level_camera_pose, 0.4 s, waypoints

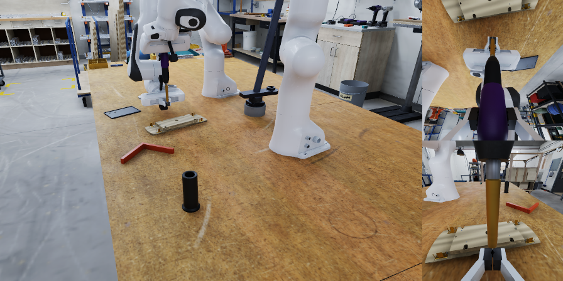R -198 436 1279, 41 11 -91, -91 -1 -41, 2. L -194 231 1269, -21 88 42, -89 0 -45, 34. Camera 509, 0 44 90, 100 0 0
R450609570541511409409499459002 L452558567479588542411500455034

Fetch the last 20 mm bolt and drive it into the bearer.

R450609570541511409409499459000 L452559567479589541411500455000
